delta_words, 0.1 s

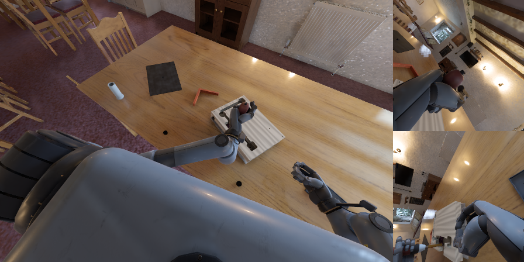R 378 527 123, -75 -1 66, 54 56 62, 0, tips 18 39 107, 24 50 109, 6 43 72, -13 41 64. L 233 431 332, 90 -5 43, 43 4 -90, 0, tips 38 -59 105, 24 -37 70, 6 -36 69, -12 -33 63. Base. Head 21 62. Camera 648, 0 88 47, 100 0 0

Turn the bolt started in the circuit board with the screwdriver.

Rt500500500i500500500m500500499r500500500 L up 1t499497498i498493487m503489491r502489489 B500500500
